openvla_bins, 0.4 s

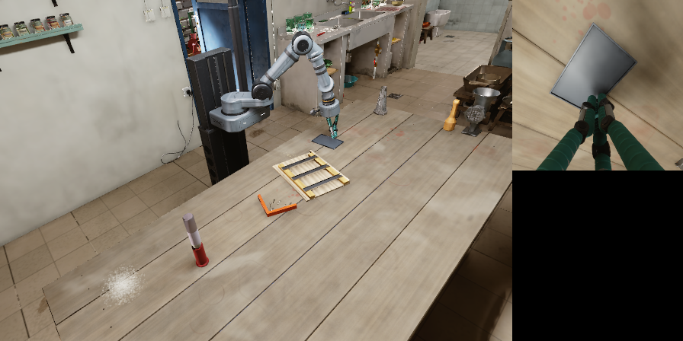R 426 -194 1675, 27 77 57, -55 -37 75, 5. Base. Camera 1657, -10 -81 -58

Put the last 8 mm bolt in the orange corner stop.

108 128 94 141 164 158 0 128 128 128
